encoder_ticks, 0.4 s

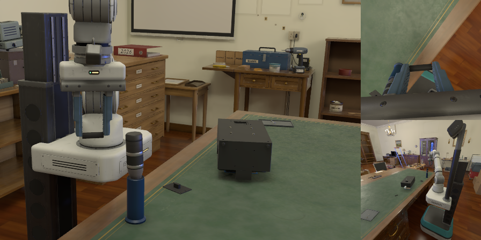R joints 61 39 58 -1 83 -8, 376 -570 251, -1 -1 -100, -79 -61 2, 38. Torso joints 380. Base. Camera 793 -1250 461, -33 91 -24, 94 35 3
2738,2486,2710,2035,2993,1955,38,380,0,0,2048

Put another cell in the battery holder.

2670,2349,2888,2027,2958,2065,27,380,0,0,2048
